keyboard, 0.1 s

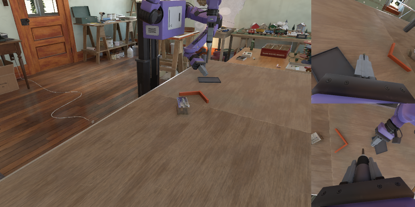R 314 217 1287, 0 100 1, 22 0 98, 34. L 327 456 1356, 43 52 -73, -78 -20 -60, 2. Base. Camera 524, 0 45 89, 100 0 0

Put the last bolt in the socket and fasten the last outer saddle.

R> x33 L> a1 r3 s4 k3 e2 l1 x2
